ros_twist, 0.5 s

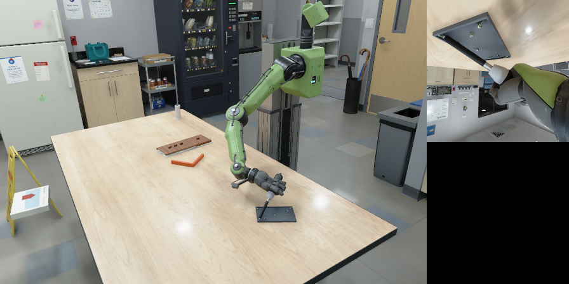R 446 -552 114, 89 -5 44, 39 58 -71, 0, tips 35 64 102, 20 38 68, 6 37 67, -9 34 62. Base. Camera 1184 -1372 778, -76 52 -40, 58 82 -4

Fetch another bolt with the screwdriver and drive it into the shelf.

twist: {linear: {x: 0.002, y: -0.012, z: 0.004}, angular: {x: 0.01, y: -0.04, z: -0.02}}
gripper: {position: 0.000}
thumb: {thumb_x: 0.000, thumb_y: 0.000, thumb_z: 0.000}
index: {index_x: 0.000, index_y: 0.000, index_z: 0.000}
middle: {middle_x: -0.003, middle_y: 0.000, middle_z: 0.000}
ring: {ring_x: 0.000, ring_y: 0.000, ring_z: 0.000}
cmd_vel: {linear: {x: 0.000, y: 0.000}, angular: {z: 0.000}}
